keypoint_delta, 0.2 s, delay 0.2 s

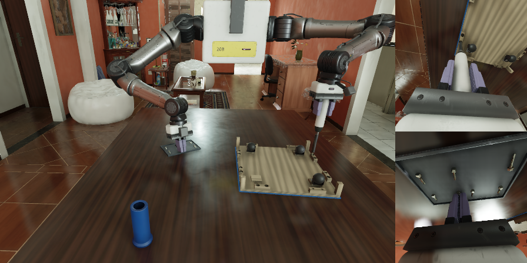R -63 447 881, 11 97 -19, 87 0 50, 2. L 452 266 828, -1 100 -3, -100 -1 1, 30. Base. Camera 466, 0 39 92, 100 -1 0

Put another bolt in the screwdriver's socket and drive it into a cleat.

R500500500504500502496500497 L500502500530501500472500501 B500500500
